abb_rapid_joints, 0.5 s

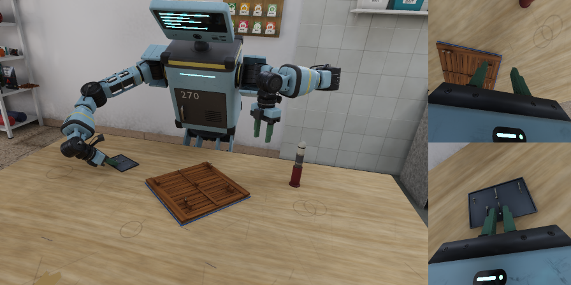R joints 88 45 -93 65 -60 99 -136, 406 -318 18, -68 38 -63, 48 88 0, 15. L joints 136 72 -106 123 -82 90 -170, 401 339 244, 1 0 -100, 65 76 0, 50. Torso joints 430. Base. Camera 1386 384 646, -89 -21 -41, -25 97 4
T_ROB_R: MoveAbsJ [88.4,45.5,-93.5,64.7,-60.1,98.9,-136.2], vmax, fine, tool0;
T_ROB_R: g_MoveTo 15.2;
T_ROB_L: MoveAbsJ [136.0,71.6,-106.0,123.1,-81.7,90.0,-169.9], vmax, fine, tool0;
T_ROB_L: g_MoveTo 49.8;
Set_torso [430.1];
Set_base [0.0,0.0,0.0];

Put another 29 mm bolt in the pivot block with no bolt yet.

T_ROB_R: MoveAbsJ [88.4,45.6,-93.5,64.9,-60.6,98.6,-136.4], vmax, fine, tool0;
T_ROB_R: g_MoveTo 0.2;
T_ROB_L: MoveAbsJ [136.0,71.5,-106.0,123.1,-81.7,90.0,-169.8], vmax, fine, tool0;
Set_base [-0.2,0.2,0.0];
